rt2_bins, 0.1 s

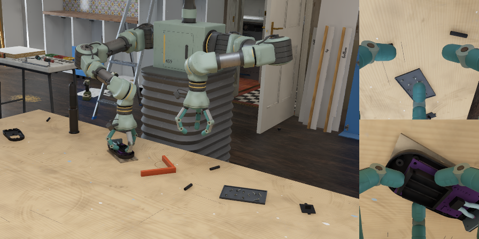R 463 22 33, 3 2 -100, -42 -90 -3, 40, tips 0 -27 133, 25 14 133, -25 14 133. L 428 328 170, 1 0 -100, -90 -43 -1, 60, tips 0 38 140, 33 -19 139, -33 -19 140. Base. Camera 1742 1206 689, -78 -56 -29, -59 81 3

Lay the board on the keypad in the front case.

0 128 128 128 128 128 128 209 128 128 128 127 129 128 128 128 128 128 128 128 128 128 128 147 128 128 128 128 128 128 128 128 128 128 128 128
